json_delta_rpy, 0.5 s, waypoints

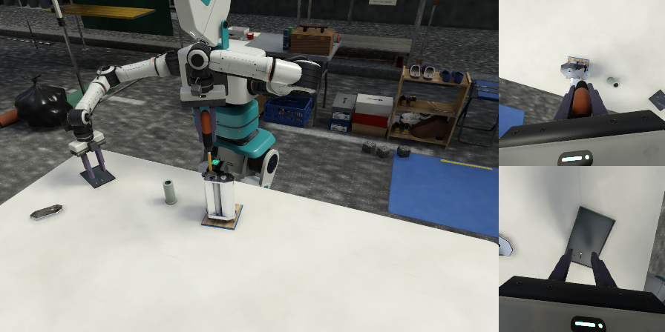R 495 -354 45, 0 0 -100, -100 1 0, 46. L 404 206 337, 0 -1 -100, 61 -79 1, 29. Base. Camera 1114 838 887, -68 -45 -58, -54 84 -2

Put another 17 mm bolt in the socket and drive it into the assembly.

{"right": {"position": {"x": 0.2, "y": 0.1, "z": -0.2}}, "left": {"position": {"x": 1.0, "y": 0.8, "z": 2.8}, "rotation": {"roll": 0.2, "pitch": -0.2, "yaw": 0.0}, "grip": 0.15}, "base": {"forward": -0.2, "left": 0.0, "turn_left": 0.0}}
